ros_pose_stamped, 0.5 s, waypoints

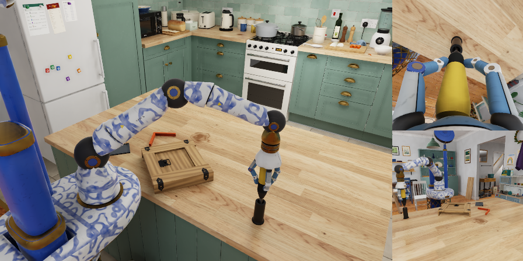R 419 -466 188, 0 0 -100, 2 -100 0, 29, tips 0 -28 146, 17 11 146, -16 11 146. Base. Camera -387 -743 868, 71 51 -49, 58 -81 0
pose: {position: {x: 0.4187, y: -0.4661, z: 0.1883}, orientation: {x: 1.000, y: 0.009, z: -0.002, w: 0.000}}
gripper: {position: 0.0294}
thumb: {thumb_x: 0.0000, thumb_y: -0.0280, thumb_z: 0.1459}
index: {index_x: 0.0175, index_y: 0.0109, index_z: 0.1455}
middle: {middle_x: -0.0163, middle_y: 0.0106, middle_z: 0.1457}
base: {forward: 0.0000, left: 0.0000, turn_left: 0.000}

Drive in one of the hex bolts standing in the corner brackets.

pose: {position: {x: 0.4187, y: -0.4661, z: 0.2663}, orientation: {x: 1.000, y: 0.010, z: -0.001, w: -0.001}}
gripper: {position: 0.0149}
thumb: {thumb_x: 0.0000, thumb_y: 0.0035, thumb_z: 0.1293}
index: {index_x: -0.0168, index_y: -0.0108, index_z: 0.1175}
middle: {middle_x: 0.0182, middle_y: -0.0105, middle_z: 0.1164}
base: {forward: 0.0001, left: 0.0000, turn_left: 0.000}
